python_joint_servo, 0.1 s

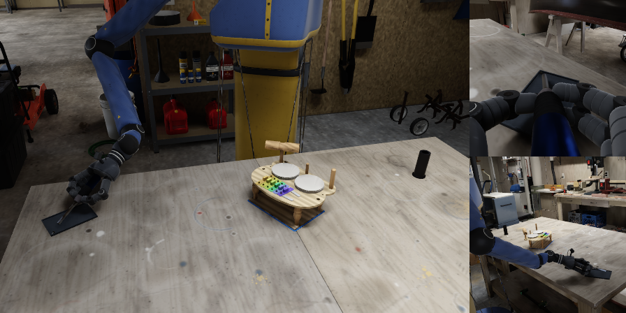R joints 25 50 -76 92 47 -40 147, 812 -430 48, 91 -23 -35, -24 -97 2, 11, tips 0 -19 157, 15 14 159, -15 14 159. Torso joints 895. Base. Camera 1640 344 793, -83 -24 -50, -28 96 0
arm.servo_j([0.445, 0.880, -1.327, 1.610, 0.818, -0.706, 2.571])
arm.gripper.move(0.011)
arm.move_thumb(0.000, -0.019, 0.157)
arm.move_index(0.015, 0.014, 0.159)
arm.move_middle(-0.015, 0.014, 0.159)
torso.move(0.895)
base.move(0.000, 0.000, 0.000)

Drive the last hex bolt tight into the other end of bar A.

arm.servo_j([0.446, 0.879, -1.327, 1.611, 0.815, -0.708, 2.572])
arm.gripper.move(0.001)
arm.move_thumb(0.000, -0.004, 0.148)
arm.move_index(0.015, 0.001, 0.152)
arm.move_middle(-0.015, 0.001, 0.153)
base.move(0.000, 0.000, -0.001)
